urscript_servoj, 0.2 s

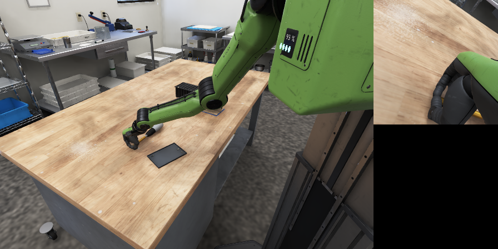R joints 10 28 53 -39 53, 475 -488 -2, 4 2 -100, 62 -78 1, 0, tips 17 39 106, 19 51 108, 7 45 64, -10 43 57. Torso joints 827. Base. Camera 338 291 606, -13 -83 -54, -99 16 0
servoj([0.1818, 0.4881, 0.9309, -0.6741, 0.9300])
rq_move(255)
set_thumb([0.017, 0.039, 0.106])
set_index([0.019, 0.051, 0.108])
set_middle([0.007, 0.045, 0.064])
set_ring([-0.010, 0.043, 0.057])
set_torso([0.827])
set_base([0.000, 0.000, 0.0000])

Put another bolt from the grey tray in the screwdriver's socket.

servoj([0.1794, 0.4918, 0.9292, -0.6624, 0.9568])
set_thumb([0.017, 0.042, 0.104])
set_index([0.020, 0.047, 0.106])
set_middle([0.007, 0.044, 0.064])
set_ring([-0.010, 0.042, 0.057])
set_base([0.000, 0.000, 0.0004])
